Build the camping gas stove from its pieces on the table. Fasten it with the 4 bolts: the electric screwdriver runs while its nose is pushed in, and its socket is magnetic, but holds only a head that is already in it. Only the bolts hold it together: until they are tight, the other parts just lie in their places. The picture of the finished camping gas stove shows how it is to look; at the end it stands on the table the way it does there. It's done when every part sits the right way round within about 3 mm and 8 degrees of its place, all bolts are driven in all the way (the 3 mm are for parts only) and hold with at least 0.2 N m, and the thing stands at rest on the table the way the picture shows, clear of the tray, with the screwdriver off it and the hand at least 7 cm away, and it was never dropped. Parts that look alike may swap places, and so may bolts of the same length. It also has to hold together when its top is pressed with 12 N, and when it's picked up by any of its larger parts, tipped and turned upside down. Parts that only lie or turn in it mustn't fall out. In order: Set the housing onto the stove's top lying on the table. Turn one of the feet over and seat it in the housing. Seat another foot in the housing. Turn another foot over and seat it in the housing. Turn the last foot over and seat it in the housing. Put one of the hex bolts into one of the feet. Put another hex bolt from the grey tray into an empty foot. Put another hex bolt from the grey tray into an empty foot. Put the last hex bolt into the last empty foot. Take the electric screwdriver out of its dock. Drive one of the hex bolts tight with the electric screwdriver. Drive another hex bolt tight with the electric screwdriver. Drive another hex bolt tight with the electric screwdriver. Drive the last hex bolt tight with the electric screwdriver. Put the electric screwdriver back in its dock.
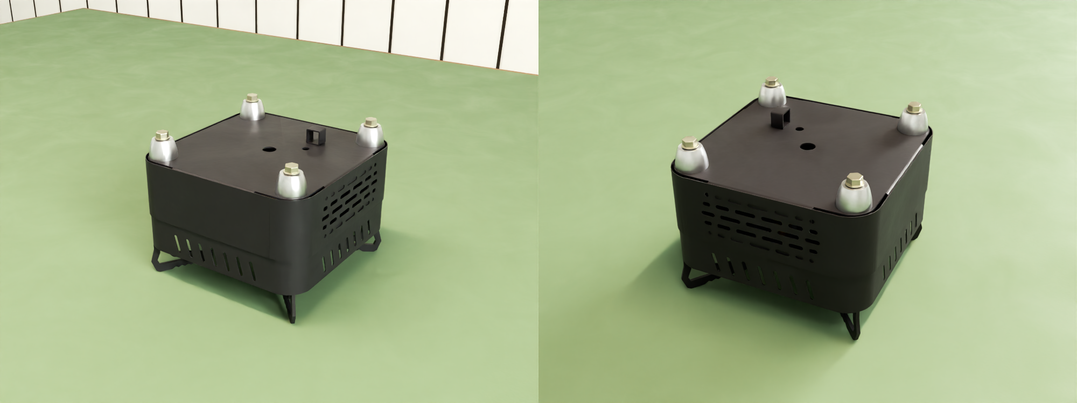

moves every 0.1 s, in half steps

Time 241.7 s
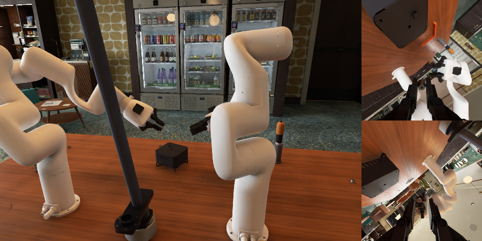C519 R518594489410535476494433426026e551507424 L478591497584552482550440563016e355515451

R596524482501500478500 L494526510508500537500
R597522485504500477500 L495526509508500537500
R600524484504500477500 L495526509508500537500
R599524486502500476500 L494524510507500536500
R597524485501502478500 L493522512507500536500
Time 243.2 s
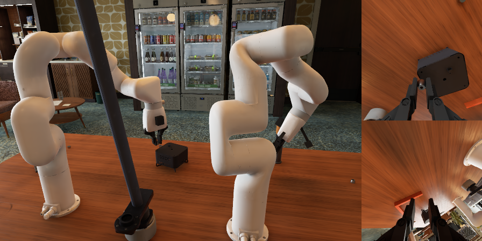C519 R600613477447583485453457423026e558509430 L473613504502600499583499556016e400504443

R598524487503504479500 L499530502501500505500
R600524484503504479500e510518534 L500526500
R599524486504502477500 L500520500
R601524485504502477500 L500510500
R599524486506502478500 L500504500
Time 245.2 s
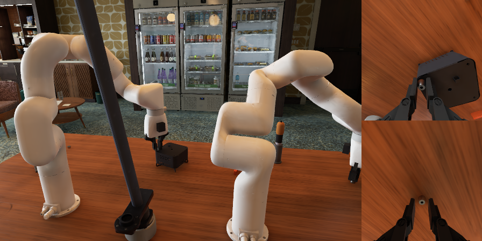C519 R677638466500600500433499425026e582531451 L473619505500600499583500556016e405505444

hold
hold
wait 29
L500502500
L500506500
L501508498
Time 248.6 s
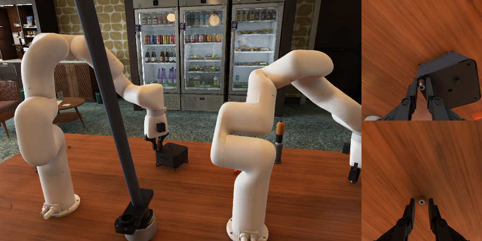C519 R676638465500600500433499425026e582531451 L473620505500600499583501556016e405505444

L501506498
hold
L500502500500500500515
L500502500500500500509
hold
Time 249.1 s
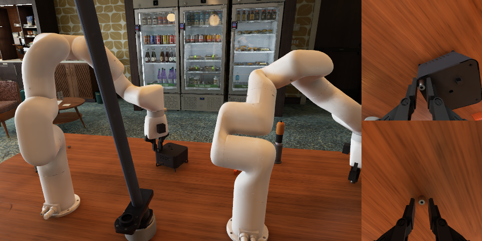C519 R676638465500600500433499425026e582531451 L473621504500600499583501556021e406505444

hold
hold
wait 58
R500502500
R500506500
R500512500e499510509
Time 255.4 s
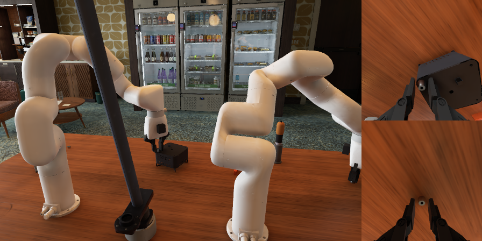C519 R676639465499600500433499425026e582531451 L473621504500600499583501556026e406505444

R500516500
R500514500
R501508498
R500504500
hold
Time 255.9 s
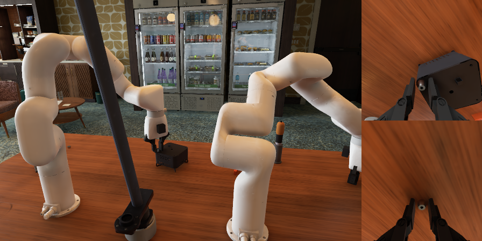C519 R676641465499600500433499425026e582533453 L473621504500600499583501556026e406505444

R501500498501502498485
hold
R500500500500500500500
hold
hold
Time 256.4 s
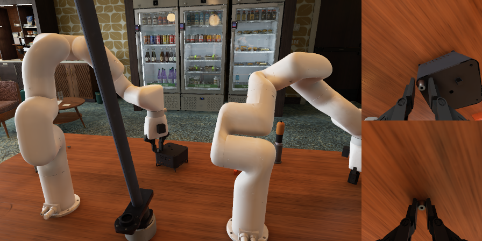C519 R676641465500600500433500426017e582533453 L473621504500600499583501556026e406505444

hold
hold
R500500500498500499490
hold
R500500500500500500500
hold
